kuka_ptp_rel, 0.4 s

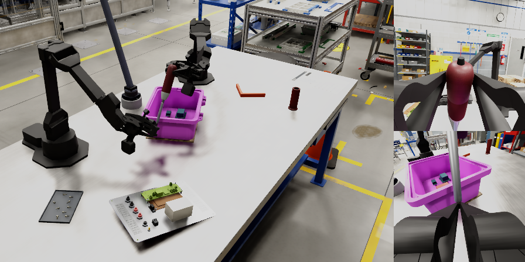R joints 10 4 131 76 64 54, 346 -237 117, 0 89 -46, 100 -3 -5, 2. L joints 53 36 65 116 48 64, 353 -144 312, -10 -98 18, -100 10 0, 35. Camera 1162 -1195 852, -47 72 -52, 83 56 3

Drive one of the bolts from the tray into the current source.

R: PTP_REL {A1 0.07, A2 -0.48, A3 -0.55, A4 -1.02, A5 0.03, A6 1.73}
R: GRIP(0.0)
L: PTP_REL {A1 -0.15, A2 -0.01, A3 0.00, A4 0.54, A5 0.19, A6 0.00}
L: GRIP(24.9)
